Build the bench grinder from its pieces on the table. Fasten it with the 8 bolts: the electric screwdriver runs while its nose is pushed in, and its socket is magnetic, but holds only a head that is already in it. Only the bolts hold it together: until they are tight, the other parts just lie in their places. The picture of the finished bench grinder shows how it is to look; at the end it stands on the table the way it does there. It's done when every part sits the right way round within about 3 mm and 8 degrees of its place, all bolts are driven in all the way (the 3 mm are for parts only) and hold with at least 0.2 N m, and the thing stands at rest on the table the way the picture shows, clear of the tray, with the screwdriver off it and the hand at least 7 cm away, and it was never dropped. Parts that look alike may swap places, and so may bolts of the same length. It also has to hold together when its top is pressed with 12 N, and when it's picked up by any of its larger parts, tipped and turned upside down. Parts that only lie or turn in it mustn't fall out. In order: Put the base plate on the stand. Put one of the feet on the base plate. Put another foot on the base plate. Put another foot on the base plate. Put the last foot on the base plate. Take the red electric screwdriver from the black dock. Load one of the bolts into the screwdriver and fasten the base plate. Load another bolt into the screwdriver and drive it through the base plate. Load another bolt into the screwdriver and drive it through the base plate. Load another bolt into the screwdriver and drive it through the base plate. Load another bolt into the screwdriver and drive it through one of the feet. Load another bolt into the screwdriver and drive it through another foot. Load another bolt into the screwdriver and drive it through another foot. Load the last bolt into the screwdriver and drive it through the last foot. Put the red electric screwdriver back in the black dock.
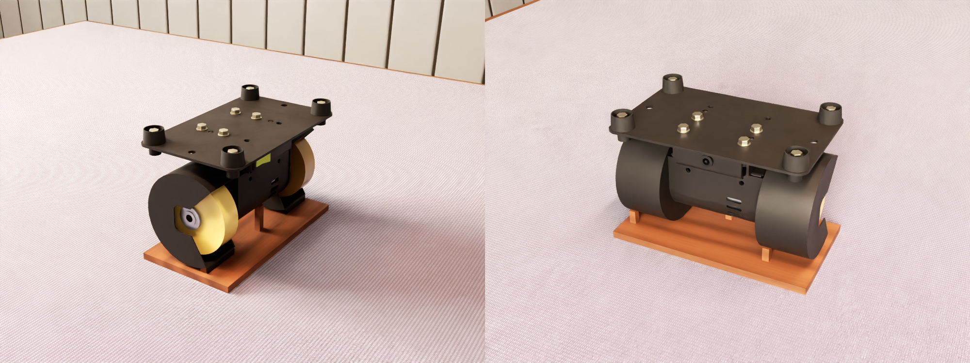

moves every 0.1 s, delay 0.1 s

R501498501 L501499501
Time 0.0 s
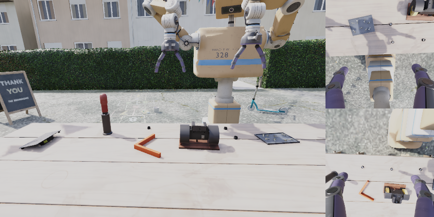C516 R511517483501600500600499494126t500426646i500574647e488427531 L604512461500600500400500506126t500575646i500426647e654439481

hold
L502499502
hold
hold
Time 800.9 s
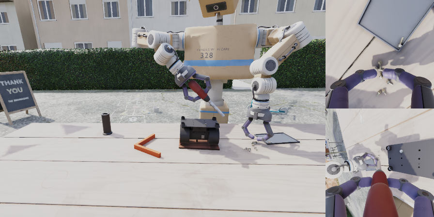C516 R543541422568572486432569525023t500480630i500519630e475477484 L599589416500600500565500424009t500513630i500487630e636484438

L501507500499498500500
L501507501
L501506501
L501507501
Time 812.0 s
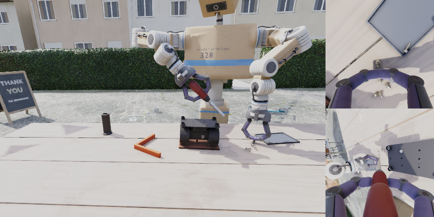C516 R543541422568572486432569525023t500480630i500519630e475477484 L598589417500600500576500435000t500503629i500495629e638487438

L501491499
Ri500478487
hold
hold
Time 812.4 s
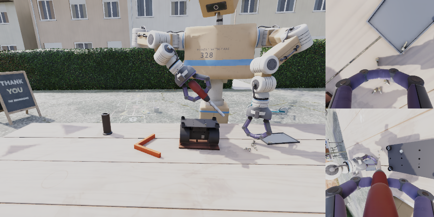C516 R543541422568572486432569525023t500480630i500519630e475477484 L598586416500600500576500435000t500503629i500495629e638486438

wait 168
Ri500478486
hold
hold
hold
hold
hold
hold
hold
hold
hold
hold
hold
hold
hold
hold
hold
hold
hold
hold
hold
hold
hold
hold
hold
hold
hold
hold
hold
hold
hold
hold
hold
hold
hold
hold
hold
hold
hold
hold
hold
hold
hold
hold
hold
hold
hold
hold
hold
hold
hold
hold
hold
hold
hold
hold
hold
hold
hold
hold
hold
hold
hold
hold
hold
hold
hold
hold
hold
hold
hold
hold
hold
hold
hold
hold
hold
hold
hold
hold
hold
hold
hold
hold
hold
hold
hold
hold
hold
hold
hold
hold
hold
hold
hold
hold
hold
hold
hold
hold
hold
hold
hold
hold
hold
hold
hold
hold
hold
hold
hold
hold
hold
hold
hold
hold
hold
hold
hold
hold
hold
L500501503t500489492i500517488
L500504504t500496496i500509494
L500506505500499501500t500507500i500497500
L500507505t500510502i500493502
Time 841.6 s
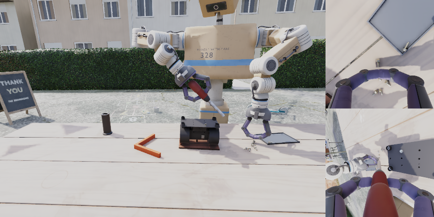C516 R543541422568572486432569525023t500480630i500519630e475477484 L598588417500600500576500435000t500504629i500495629e638487438

L501507504499499500500t500508502
L501507503
L501506502
L501505501t500501500
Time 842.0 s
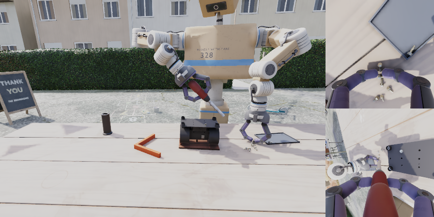C516 R543541422568572486432569525023t500480630i500519630e475477484 L598592418500600500577500436007t500512630i500488631e637490439

L500505501
L500505501
L501507502
L501510502i500499501
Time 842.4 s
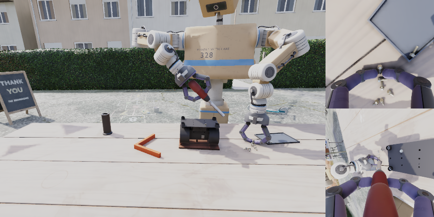C516 R543541422568572486432569524023t500480630i500519630e475477484 L598593418500600499577499436007t500513629i500488629e637491439

L501510502t500499500i500502500
Lt500494498i500510496
L501509502501500500500t500489496i500517492
Lt500489496i500517491
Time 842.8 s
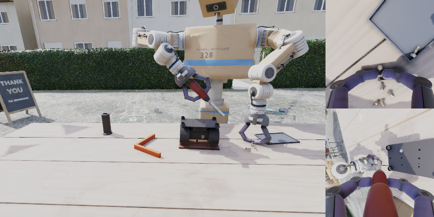C516 R542541422568572486432569525023t500480630i500519630e475477484 L598594418500600499577499436000t500509625i500493625e636492439

Li500515494
hold
hold
Li500514493
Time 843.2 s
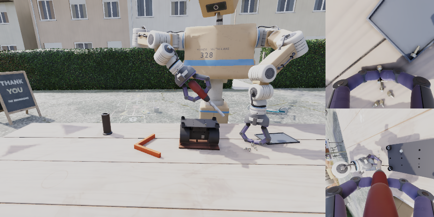C516 R543541422568572486432569525023t500480630i500519630e475477484 L598594418500600500577500436000t500509625i500493625e636492439

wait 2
L501505503
L501502503
L502499503
L502497503
R501497502 L502495502i500515491
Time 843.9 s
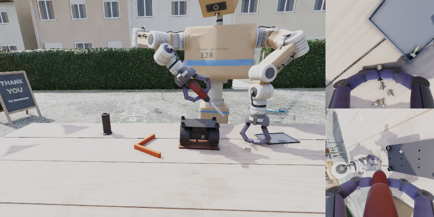C516 R542541422568572486432569525023t500480630i500519630e475477484 L598594418500600500577500436000t500508627i500493627e637491439

L501494502t500491495i500515490
L501489502t500489494i500518488
L502480502
L502480502
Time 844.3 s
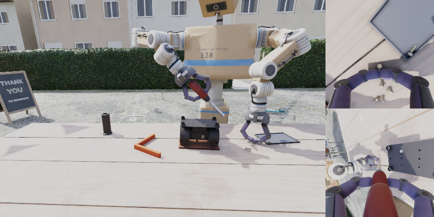C516 R543541422568572486432569525023t500480630i500519630e475477484 L598589418500600500577500436000t500508628i500493628e639488438

L501489502t500489493
hold
hold
hold
hold
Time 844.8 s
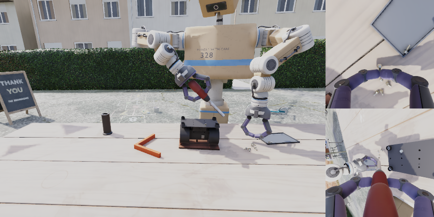C516 R543541422568572486432569525023t500480630i500519630e475477484 L598586418500600500577500436000t500508628i500493629e639486438

hold
hold
hold
hold
Li500518486
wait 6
L501500501
L501501501
L501504501
L501507500
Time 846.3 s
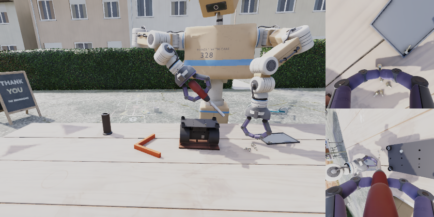C516 R543541422568572486432569525023t500480630i500519630e475477484 L598588418500600500577500436000t500508628i500493629e639487438

L500508500
L499508500
L500506500
L501503501
